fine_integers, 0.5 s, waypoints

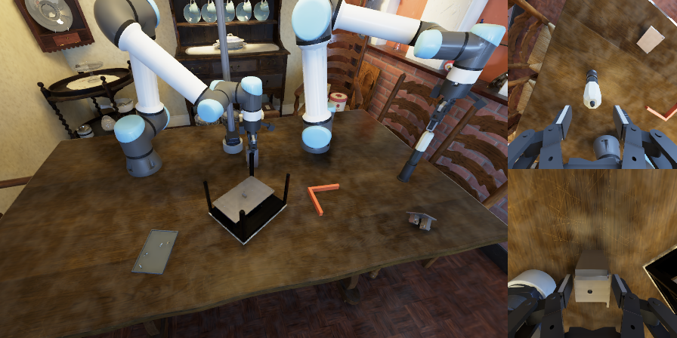R 151 68 859, -1 -1 -100, 100 -6 -1, 58. L 377 696 1037, 1 -1 -100, 50 -87 1, 61. Camera 957 -89 1446, -74 15 -66, 20 98 0
15066,6819,85946,22896,21502,-178,5783,37660,69647,103665,30262,8034,149,6051

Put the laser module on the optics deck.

15044,6899,84187,22910,21517,-104,5782,37660,69656,104665,30221,8026,82,6052
